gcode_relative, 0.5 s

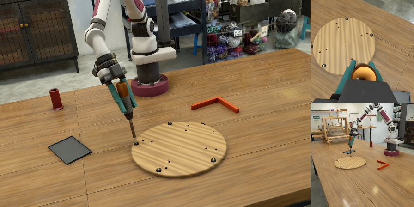R 433 -164 153, 47 24 -85, 43 -90 -2, 32. Camera 1395 -280 634, -88 19 -45, 25 96 -10

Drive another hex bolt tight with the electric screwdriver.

G91 G1 X-4.6 Y-2.9 Z0.2 A1.1 B-2.4 C-0.6 S0.0
